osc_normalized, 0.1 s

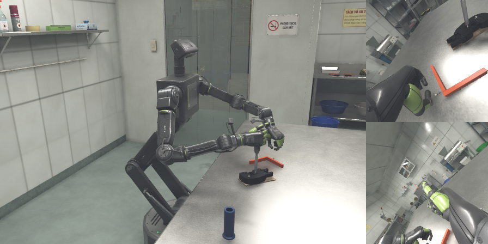R 539 -191 248, 27 96 3, 96 -27 6, 0, tips 65 95 80, 22 45 75, 5 44 74, -11 42 73, -29 45 74. L 585 27 60, 3 -2 -100, -73 68 -4, 4, tips 17 -34 106, 18 -61 108, 6 -44 74, -10 -40 66, -22 -39 60. Base. Camera 695 -1679 749, -35 89 -30, 93 36 -2

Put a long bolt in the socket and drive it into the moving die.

[0.000, 0.000, -0.010, 0.000, 0.000, 0.000, 1.00, 0.000, 0.000, 0.000, 0.000, 0.000, 0.000, 0.000, 0.000, 0.000, 0.000, 0.000, 0.000, 0.000, 0.000, 0.000, 0.000, 0.000, 0.000, 0.000, 0.000, 0.000, 0.93, 0.000, 0.000, 0.000, 0.000, 0.000, 0.000, 0.000, 0.000, 0.000, 0.000, 0.000, 0.000, 0.000, 0.000, 0.000, 0.000, 0.000, 0.000]
